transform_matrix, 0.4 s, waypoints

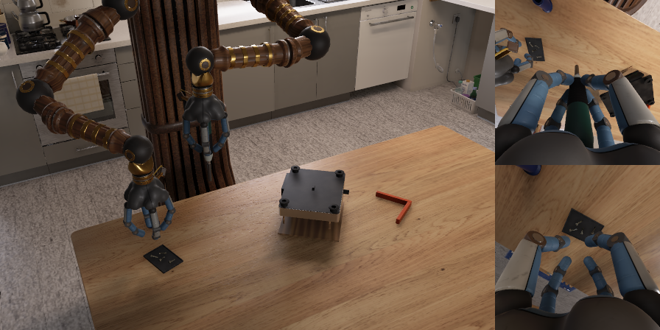R 617 -374 889, 0 0 -100, 100 -1 0, 46, tips 0 -33 179, 33 0 179, 0 33 179, -32 0 178. L 560 -147 1087, 0 0 -100, -91 42 0, 26, tips 0 23 178, 23 0 178, 0 -23 179, -23 0 178. Base. Camera 1850 -609 1832, -78 36 -51, 44 90 -4
right matrix: 0.013 1.000 -0.003 0.617 1.000 -0.013 0.001 -0.374 0.001 -0.003 -1.000 0.889; gripper: 0.046; thumb: 0.000 -0.033 0.179; index: 0.033 0.000 0.179; middle: 0.000 0.033 0.179; ring: -0.032 0.000 0.178
left matrix: -0.419 -0.908 -0.005 0.560 -0.908 0.419 -0.002 -0.147 0.004 0.003 -1.000 1.087; gripper: 0.026; thumb: 0.000 0.023 0.178; index: 0.023 0.000 0.178; middle: 0.000 -0.023 0.179; ring: -0.023 0.000 0.178
base: 0.000 0.000 0.000

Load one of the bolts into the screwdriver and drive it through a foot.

right matrix: 0.013 1.000 0.000 0.618 1.000 -0.013 0.004 -0.359 0.004 0.000 -1.000 0.876; thumb: 0.000 -0.033 0.178; middle: 0.000 0.033 0.178
left matrix: -0.163 -0.987 0.001 0.603 -0.987 0.163 0.003 -0.089 -0.003 0.000 -1.000 1.089; gripper: 0.011; thumb: 0.000 0.007 0.168; index: -0.001 -0.003 0.164; middle: -0.001 0.004 0.163; ring: 0.002 -0.001 0.163
